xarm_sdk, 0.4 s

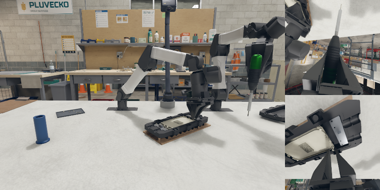R 333 79 55, 23 9 -97, -38 92 0, 17. L 405 275 254, 61 -56 -57, 68 73 0, 35. Camera 1019 -143 312, -97 -3 -22, -3 100 0
right.set_servo_cartesian([333.0, 79.3, 55.1, -179.8, 14.2, -157.4])
right.set_gripper_position(190)
left.set_servo_cartesian([404.9, 274.7, 254.2, 179.5, 55.6, 136.6])
left.set_gripper_position(399)

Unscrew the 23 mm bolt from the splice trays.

right.set_servo_cartesian([332.5, 79.7, 59.4, -180.1, 14.9, -193.9])
right.set_gripper_position(189)
left.set_servo_cartesian([404.9, 274.7, 254.2, 179.6, 55.6, 136.7])
left.set_gripper_position(283)
